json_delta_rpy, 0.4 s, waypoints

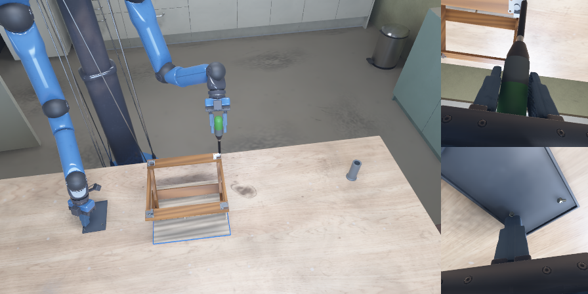R 496 -290 783, 18 -19 -97, 74 67 0, 0. L 572 315 1104, 59 -28 -76, 42 91 0, 38. Base. Camera 1428 -93 2051, -60 29 -74, 46 89 -3

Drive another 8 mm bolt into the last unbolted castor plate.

{"right": {"position": {"x": -9.8, "y": 10.2, "z": 0.7}, "rotation": {"roll": -0.2, "pitch": 0.4, "yaw": -0.5}}, "left": {"position": {"x": -0.3, "y": -0.7, "z": -1.2}, "grip": 0.31}, "base": {"forward": -0.1, "left": 0.0, "turn_left": 0.0}}
